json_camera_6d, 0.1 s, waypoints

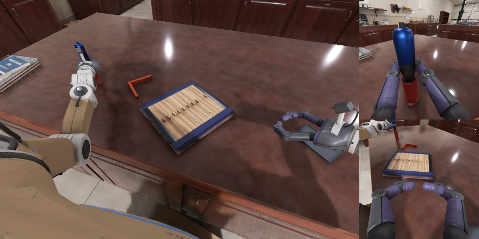R 281 2 456, -60 -27 76, 76 -50 42, 14, tips 0 -16 130, 0 15 131. L -418 -292 750, -29 -66 69, 95 -26 16, 23, tips 0 -6 151, 0 -46 156. Base. Head 28 50. Camera 538, 0 -64 -77
{"right": {"position": [0.281, 0.002, 0.456], "rotation": [-0.268, -0.821, -0.504, 0.755, -0.504, 0.419], "gripper": 0.014, "thumb": [0.000, -0.016, 0.130], "index": [0.000, 0.015, 0.131]}, "left": {"position": [-0.418, -0.292, 0.750], "rotation": [-0.070, -0.704, -0.707, 0.954, -0.255, 0.160], "gripper": 0.023, "thumb": [0.000, -0.006, 0.151], "index": [0.000, -0.046, 0.156]}, "base": [0.000, 0.000, 0.000], "head": [0.490, 0.874]}

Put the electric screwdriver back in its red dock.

{"right": {"position": [0.281, 0.002, 0.456], "rotation": [-0.269, -0.820, -0.505, 0.761, -0.502, 0.410], "gripper": 0.014, "thumb": [0.000, -0.016, 0.130], "index": [0.000, 0.015, 0.131]}, "left": {"position": [-0.418, -0.289, 0.754], "rotation": [-0.056, -0.700, -0.712, 0.953, -0.250, 0.171], "gripper": 0.008, "thumb": [0.004, -0.059, 0.105], "index": [-0.004, 0.027, 0.138]}, "base": [0.000, 0.000, -0.001], "head": [0.487, 0.874]}
